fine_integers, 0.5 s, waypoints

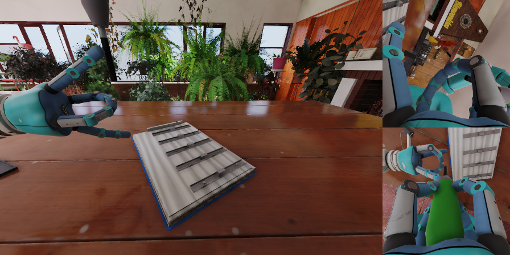R 427 -11 324, 0 0 -100, -71 -71 0, 26, tips 0 -20 122, 20 0 122, 0 19 122, -21 0 122. L 430 -4 157, -1 -100 2, 97 0 25, 0, tips 0 5 111, 75 0 122, 0 -5 111, -84 0 118. Base. Head -24 25. Camera 163 -37 218, 83 -36 -42, -40 -92 0
42675,-1060,32356,29005,-11970,43,2600,0,-2028,12190,2006,0,12207,0,1912,12240,-2064,0,12195,43020,-355,15731,13096,10071,-10347,0,0,510,11113,7523,0,12190,0,-536,11126,-8392,0,11826,0,0,0,-4145,4368

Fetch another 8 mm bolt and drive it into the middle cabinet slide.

42695,-1081,32495,27926,-14276,150,1155,100,972,10186,-2092,0,8609,400,-2088,9038,1737,0,9093,43032,-420,17089,13098,10071,-10346,51,0,-142,10583,7548,0,12174,0,563,10180,-8450,0,11813,5,2,-5,-4172,4368
